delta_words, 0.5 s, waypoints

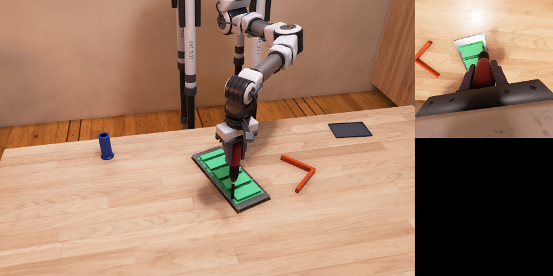R 83 707 871, -1 100 1, -87 0 -49, 35. Base. Camera 894, 0 59 81, 100 0 0

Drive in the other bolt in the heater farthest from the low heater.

R right 61 up 27 away 30 tipaway 0 close 35
